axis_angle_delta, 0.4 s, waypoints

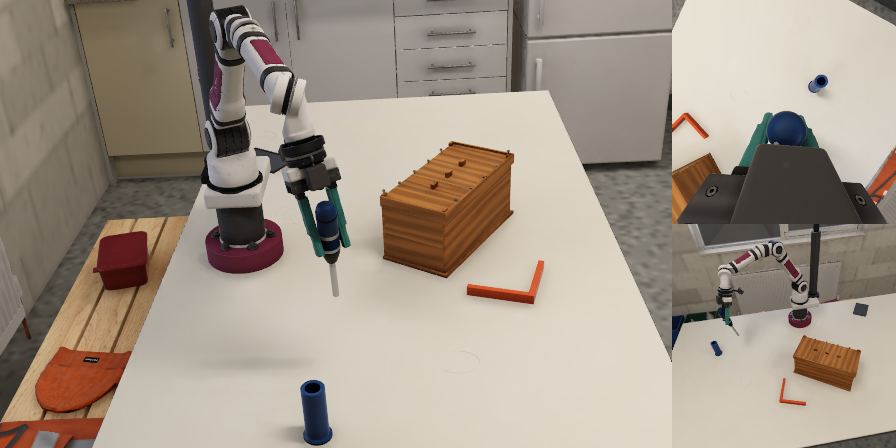R 241 -446 283, 21 -25 -95, -90 -42 -9, 34. Camera 363 -1603 975, -8 87 -49, 100 5 -8

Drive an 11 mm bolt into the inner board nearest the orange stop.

position: 2.3 9.9 0.8; rotation: 0.45 0.30 -0.84 13.6; gripper: 2.4
